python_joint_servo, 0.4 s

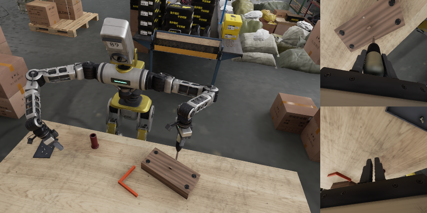R joints 91 59 -112 91 -64 64 64, 436 -258 89, -10 41 -91, -70 -68 -23, 7. L joints 105 84 -90 112 -83 103 -36, 353 401 255, 0 0 -100, -90 -44 0, 36. Torso joints 389. Base. Camera 1074 384 1077, -75 -11 -65, -20 98 7
right.servo_j([1.594, 1.035, -1.952, 1.594, -1.109, 1.117, 1.126])
right.gripper.move(0.007)
left.servo_j([1.826, 1.472, -1.565, 1.952, -1.445, 1.801, -0.621])
left.gripper.move(0.036)
torso.move(0.389)
base.move(0.000, 0.000, 0.000)

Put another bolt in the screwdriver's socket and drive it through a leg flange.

right.servo_j([1.661, 1.104, -2.055, 1.629, -1.255, 1.093, 1.655])
right.gripper.move(0.009)
left.servo_j([1.819, 1.475, -1.570, 1.957, -1.451, 1.791, -0.621])
left.gripper.move(0.026)
torso.move(0.394)
